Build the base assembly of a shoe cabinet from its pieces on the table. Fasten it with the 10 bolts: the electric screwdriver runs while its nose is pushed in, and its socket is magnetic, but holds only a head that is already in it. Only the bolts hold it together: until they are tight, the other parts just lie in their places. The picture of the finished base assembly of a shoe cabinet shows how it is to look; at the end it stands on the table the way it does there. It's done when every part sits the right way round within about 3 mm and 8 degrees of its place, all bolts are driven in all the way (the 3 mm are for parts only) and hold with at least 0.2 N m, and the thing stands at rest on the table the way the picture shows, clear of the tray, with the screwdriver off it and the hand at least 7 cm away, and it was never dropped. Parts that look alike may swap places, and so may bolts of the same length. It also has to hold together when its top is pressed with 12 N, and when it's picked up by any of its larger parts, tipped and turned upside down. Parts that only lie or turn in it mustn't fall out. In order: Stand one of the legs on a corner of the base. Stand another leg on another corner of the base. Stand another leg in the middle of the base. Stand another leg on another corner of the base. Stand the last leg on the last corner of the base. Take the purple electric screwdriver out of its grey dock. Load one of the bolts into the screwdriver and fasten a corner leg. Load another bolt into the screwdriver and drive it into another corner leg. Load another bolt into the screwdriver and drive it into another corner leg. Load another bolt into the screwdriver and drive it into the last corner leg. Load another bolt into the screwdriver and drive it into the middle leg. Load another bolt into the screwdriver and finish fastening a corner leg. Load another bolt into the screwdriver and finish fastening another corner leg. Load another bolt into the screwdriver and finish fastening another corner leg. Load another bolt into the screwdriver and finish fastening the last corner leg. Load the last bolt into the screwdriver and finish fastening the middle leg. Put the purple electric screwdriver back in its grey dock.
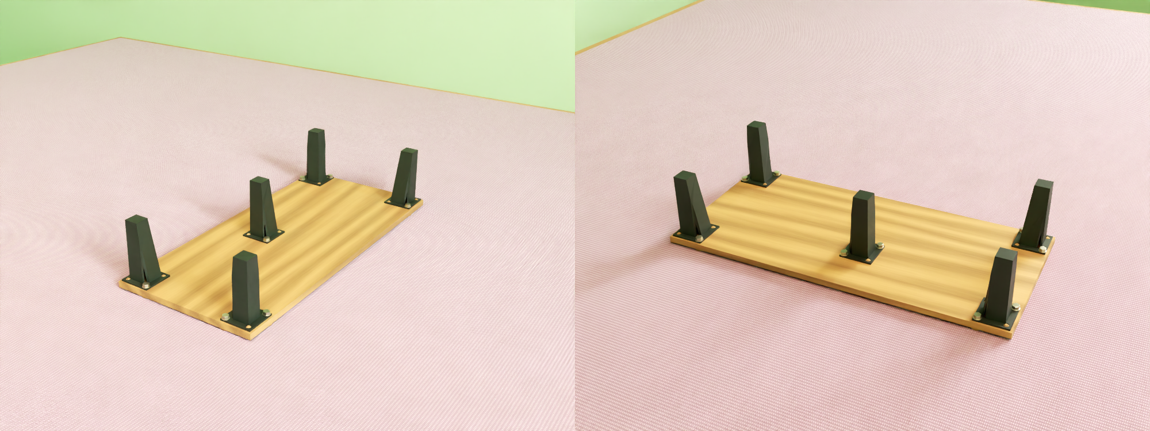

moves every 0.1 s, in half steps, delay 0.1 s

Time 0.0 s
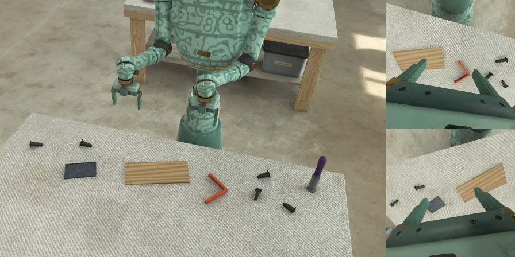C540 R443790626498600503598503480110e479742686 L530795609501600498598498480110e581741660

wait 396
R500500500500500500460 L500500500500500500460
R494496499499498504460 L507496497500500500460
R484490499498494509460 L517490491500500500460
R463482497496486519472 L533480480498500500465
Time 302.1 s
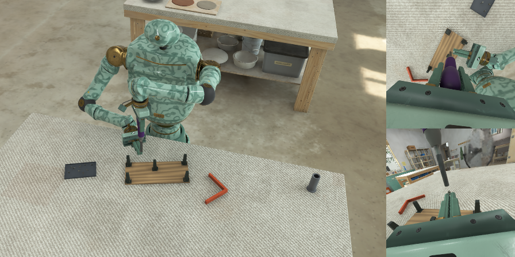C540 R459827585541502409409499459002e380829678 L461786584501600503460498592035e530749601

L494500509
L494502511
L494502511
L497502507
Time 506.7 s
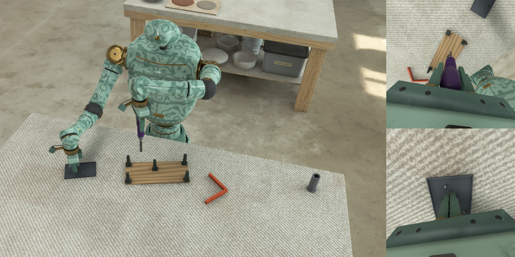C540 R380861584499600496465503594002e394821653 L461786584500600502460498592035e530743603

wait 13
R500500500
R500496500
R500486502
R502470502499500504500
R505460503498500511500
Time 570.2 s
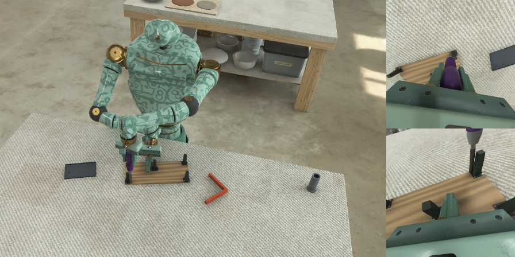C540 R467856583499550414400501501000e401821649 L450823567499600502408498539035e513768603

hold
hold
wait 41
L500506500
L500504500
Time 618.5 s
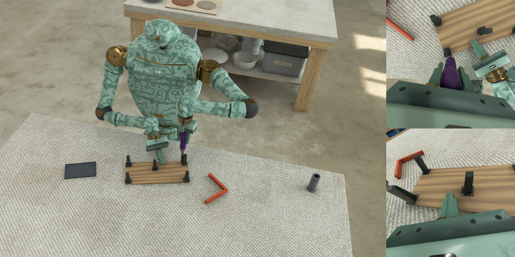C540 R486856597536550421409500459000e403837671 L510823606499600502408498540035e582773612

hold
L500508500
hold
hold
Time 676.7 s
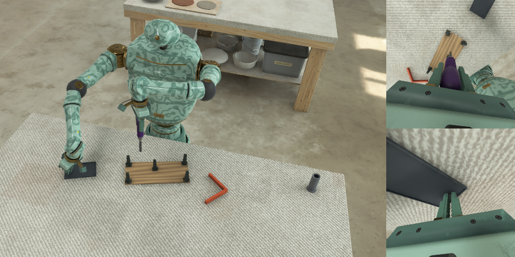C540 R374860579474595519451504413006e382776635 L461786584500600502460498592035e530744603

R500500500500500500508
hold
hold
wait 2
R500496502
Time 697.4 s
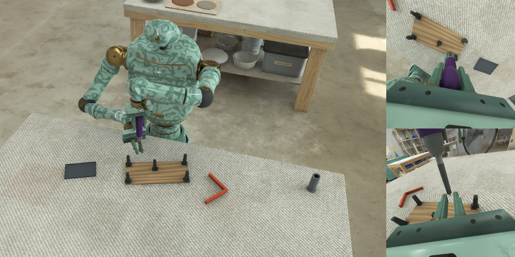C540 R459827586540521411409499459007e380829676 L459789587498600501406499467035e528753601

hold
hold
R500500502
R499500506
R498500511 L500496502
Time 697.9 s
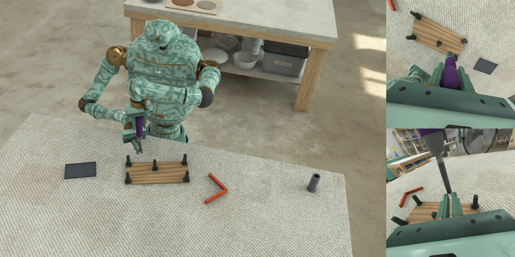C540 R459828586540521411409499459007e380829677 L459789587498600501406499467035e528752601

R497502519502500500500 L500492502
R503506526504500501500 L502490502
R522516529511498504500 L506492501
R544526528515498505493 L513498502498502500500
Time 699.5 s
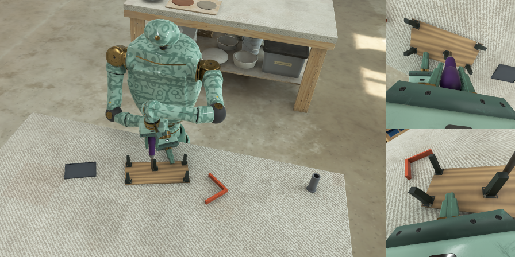C540 R498856598536551422409501459000e416840673 L473818587498600501402498480035e544773599

R498508500
L500500500
hold
hold
hold
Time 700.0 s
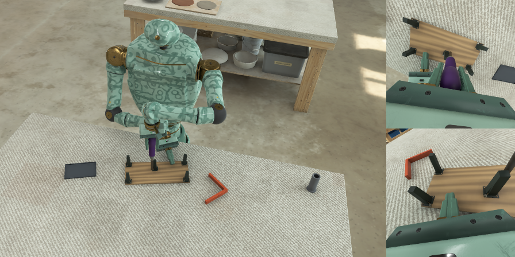C540 R498856598536550421409501459000e416839673 L473819587498600501402498480035e545773599

hold
hold
hold
hold
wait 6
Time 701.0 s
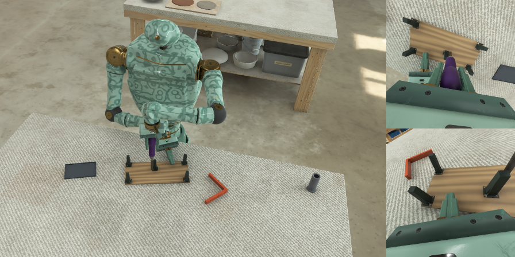C540 R498856598536550421409501458000e416840673 L473819587498600501402498480035e544773599

L502498502
L505500503
L505502505
L503502507
hold
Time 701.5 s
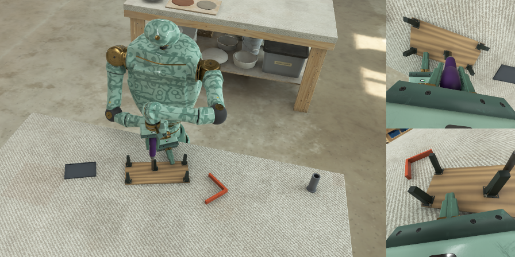C540 R498856598536550421409501458000e416840673 L474820588498600501402498480035e545774599

L500500502
L500502500
L500502500
L500502500
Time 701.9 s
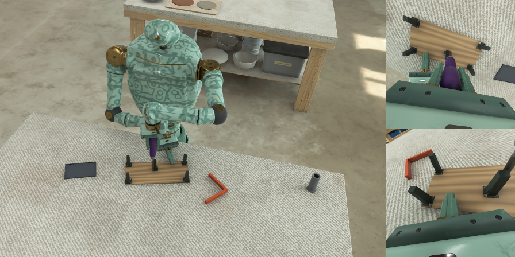C540 R498856598536550421409501458000e416840673 L474820588498600501402498480035e546774599

L500502502
hold
L502498500
hold
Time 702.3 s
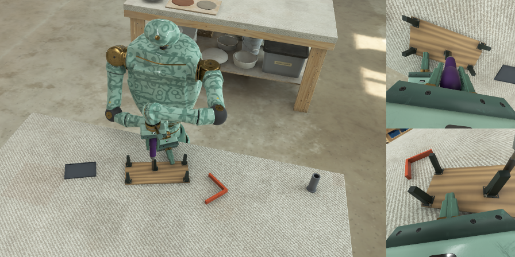C540 R498856598536550421409501458000e416840673 L474821588498600501402498480035e546775599

L500498500
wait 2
L500500500
L500502500
L500504500
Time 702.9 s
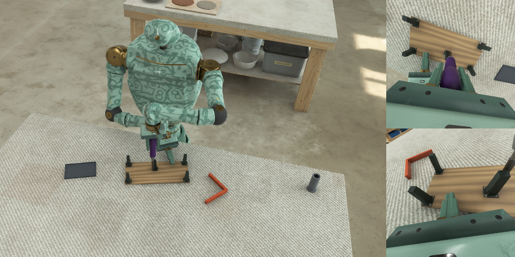C540 R498856598536550421409501458000e416839673 L474821588498600501402498480035e546775599

L500504500
L500506500
L500508500
L500510500
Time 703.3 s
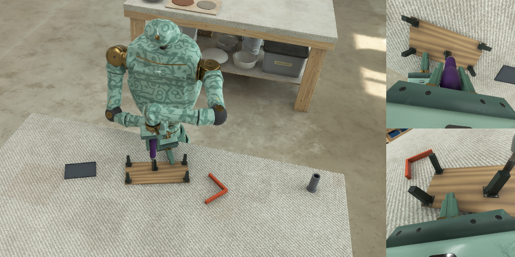C540 R498856598536550421409501459000e416839673 L474822588498600501402498480035e546775599

L500510500
hold
L500508500
hold
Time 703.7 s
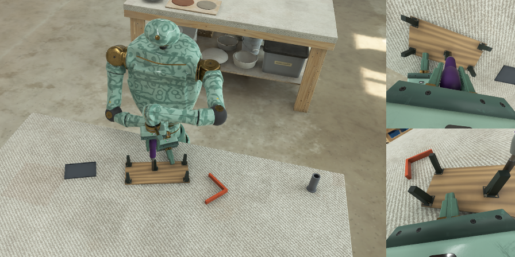C540 R498856598536550421409501459000e416839673 L474822588498600501402498480035e545776599

hold
hold
L502508500
hold
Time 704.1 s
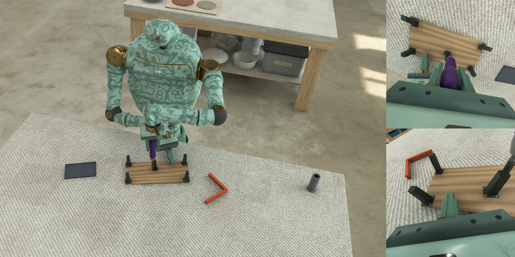C540 R498856598536550421409501458000e416839673 L474823588498600501402498480035e546776599

hold
hold
hold
L500508500
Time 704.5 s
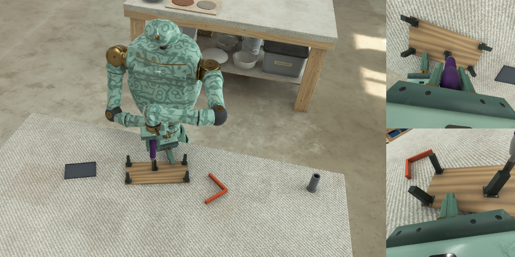C540 R498856598536550421409501458000e416840673 L474823588498600501402498480035e546776599

hold
hold
hold
L500508500
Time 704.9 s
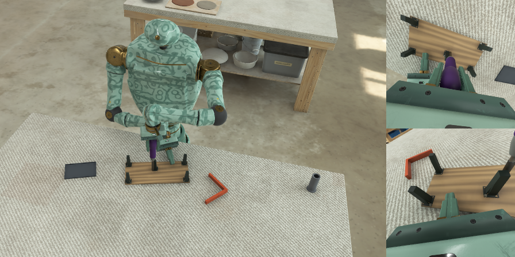C540 R498856598536550421409501458000e416839673 L474823588498600501402498480035e546776599

hold
L500508500
L500508500
hold
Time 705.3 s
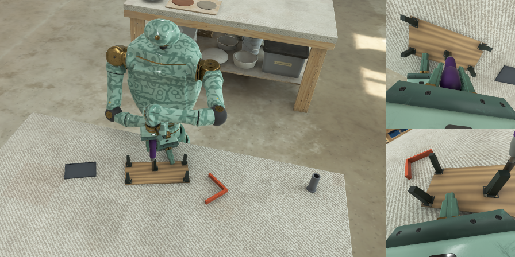C540 R498856598536550421409501459000e416839673 L474823588498600501402498480035e546776599

L500508500
L500510500
hold
hold
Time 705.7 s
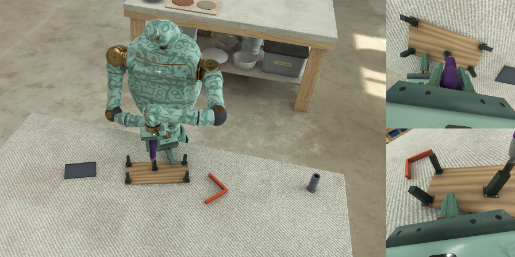C540 R498856598536550421409501459000e416839673 L474823588498600501402498480035e546776599

hold
hold
hold
hold
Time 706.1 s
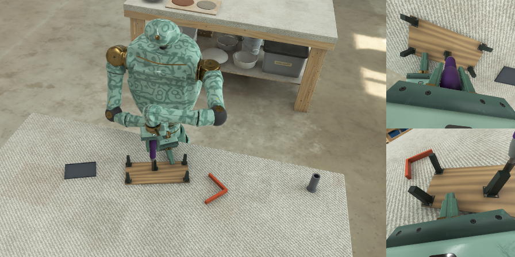C540 R498856598536550421409501459000e416839673 L474823588498600501402498479035e546776599

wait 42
L500506500
L500504500
L500502500
L502498500
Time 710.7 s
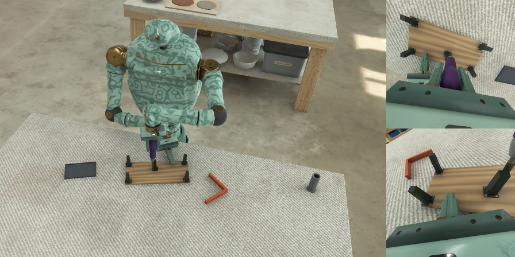C540 R498856598536550421409501458000e416840673 L474823588498600501402498480035e545776599

L502490500
L500478498
R498506500 L497458496
R496500503 L497442496
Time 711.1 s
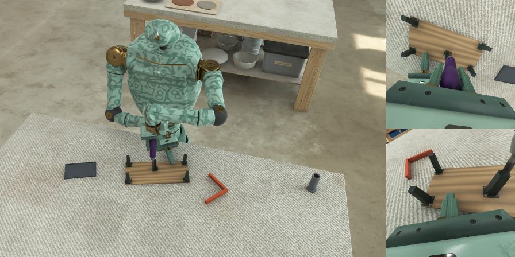C540 R498856598536550421409501459000e416840673 L474820588498600501402498480035e545773599

R495490507 L498432498
R492472510502500500500 L496418499
R482460514504504497500 L496406501
R464458515508508490500e492508524 L496398501
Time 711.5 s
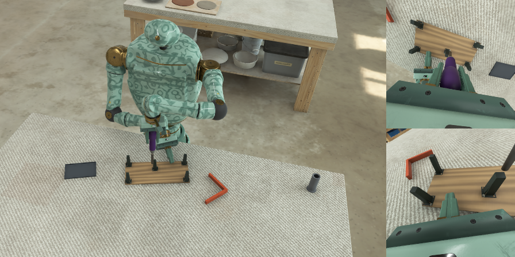C540 R497853599536551422409501459000e415840674 L474804587498600501402498480035e544762599

R443458511515514485500 L496396501
R420466507522520478500 L496406501
R405472506525526473500 L498422500
R401472504527530472500 L500446500
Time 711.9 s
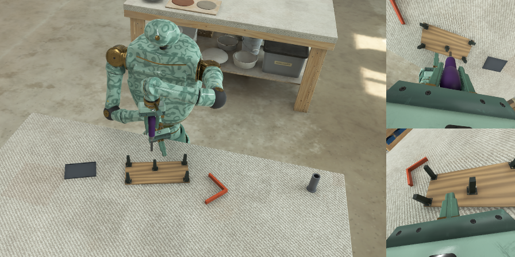C540 R483845601534556425406519471000e409842681 L473784587498600501402498480035e541748601

R399472505529532472500 L500466500e494486503
R397474505529534472500e491506528 L500484500
R397476503529534472500
R397474503528534474500
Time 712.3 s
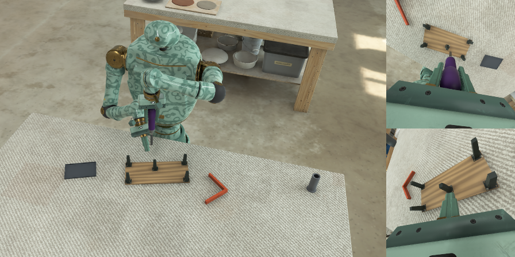C540 R461839602530565430409542499000e406843687 L473777586498600501402498480035e541745602

R395480505528536474500e497500505
R393478504526538477500
R393476504526538477500
R393472504527538479500e476488472
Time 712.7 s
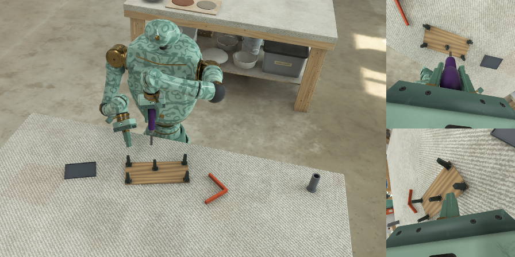C540 R438835604526573436423555531000e404842686 L473778587498600501402498480035e541745602

R395472503527538479500
R397474503527540479500
R399474503527542481500e388448478 L500498502
R399472505525542483500
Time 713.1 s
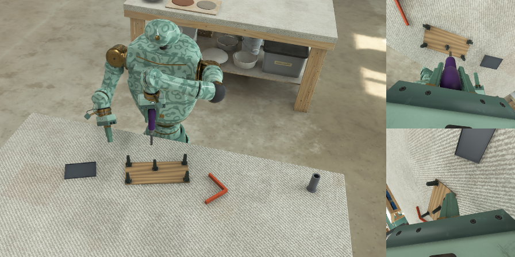C540 R416830605522580444445557561000e389835681 L473778587498600501402498480035e541745602

R396472509525542483500
R396470509523542483500
R398470507522542486500
R411474504520538486500e438440507
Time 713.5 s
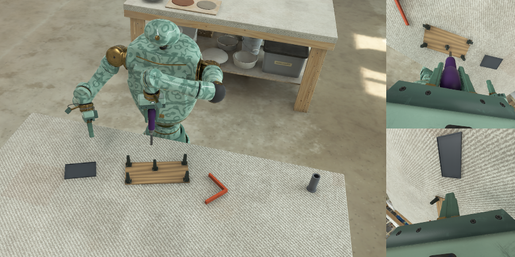C540 R396825607517586453471550581000e371824682 L473778587498600501402498480035e541745602

R429480503516532489500
R452486503511522494500
R470490504506512497500
hold
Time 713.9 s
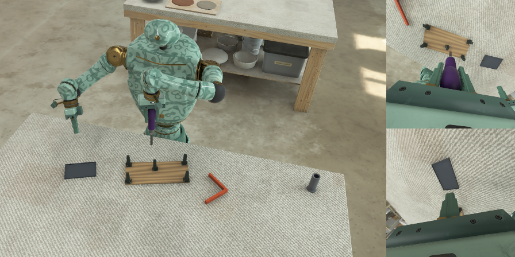C540 R381821608514591460495541591000e360813684 L473778587498600501402498480035e541745602

hold
hold
R500500502
hold
hold
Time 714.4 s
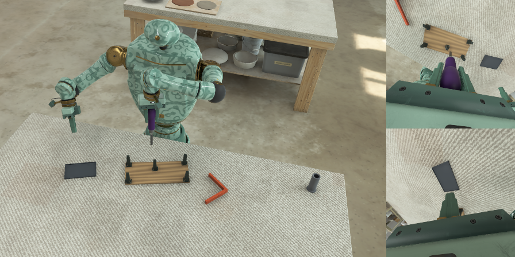C540 R379820608513591460497540591000e359812684 L473778587498600501402498480035e541745602

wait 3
B500501500
B499507500
B497519500
B495533500
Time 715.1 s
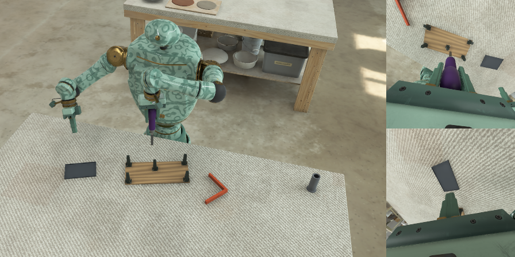C540 R382821608514591460498540591000e363812684 L476778587498600501402499480035e544745601

B494543501
B494549501
B493551500
B493547500
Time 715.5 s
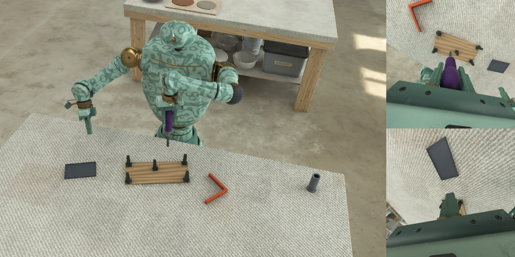C540 R404820606513591460497540591000e384812682 L497778585498600501402498480035e565745600

B495539500
B496529500
B498516500
hold
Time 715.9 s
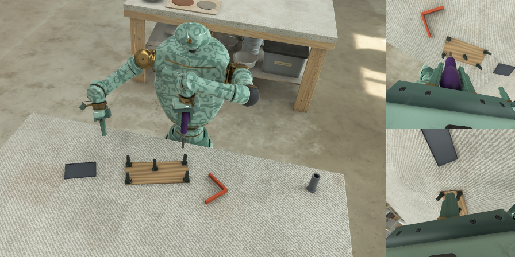C540 R417820605513591460497540591000e396812681 L510778584498600501402498480035e577745599

hold
hold
hold
hold
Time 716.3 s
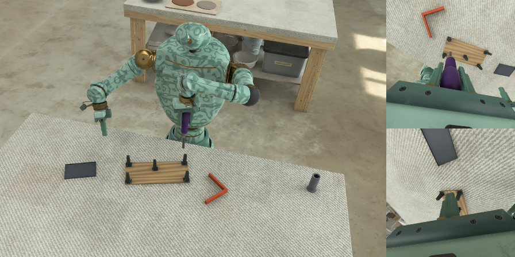C540 R416820605513591460497540591000e396812681 L510778584498600501402498480035e578745599

hold
hold
hold
hold
hold
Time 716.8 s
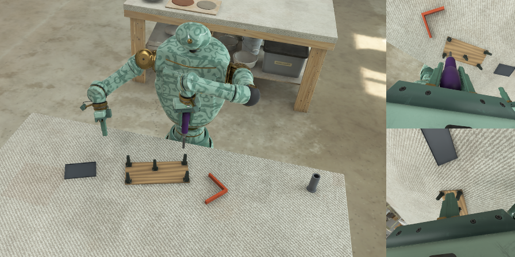C540 R416820605513591460497540591000e396812681 L510778584498600501402498480035e578745599

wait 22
L510498500500498498500
L524498500501498496500
L549496499503496493500
L573496499504492491500
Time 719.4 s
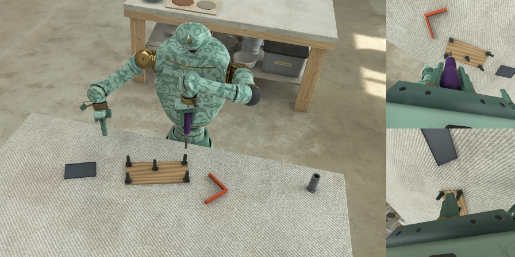C540 R416820605513591460497540591000e396812681 L513778584500600502402501478035e579745599

L593498499506490489500
L607500496506488487500
L615502497506488487500
L616500499506488487500
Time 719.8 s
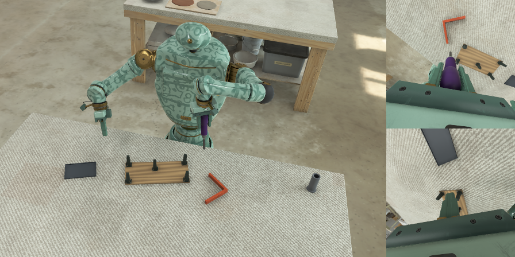C540 R416820605513591460497540591000e396812681 L537779583509599506405510470035e597742603

L614502501506488489500
L614504499506488491500
L615504497505488493500
L613502497505488493500
